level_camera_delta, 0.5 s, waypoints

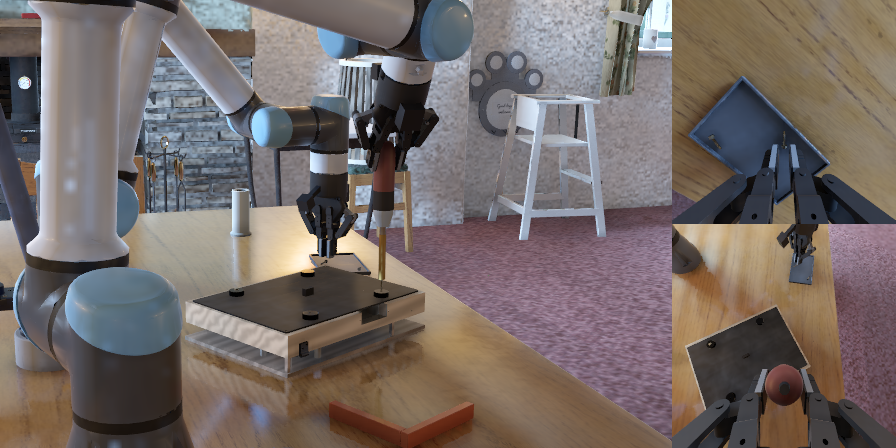R 81 234 1509, -15 88 44, 94 -1 34, 33. L -10 485 1942, -1 100 -1, -85 -1 53, 11. Camera 525, 0 22 98, 100 -2 0

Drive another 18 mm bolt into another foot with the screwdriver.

R501507500500500500490 L500500500
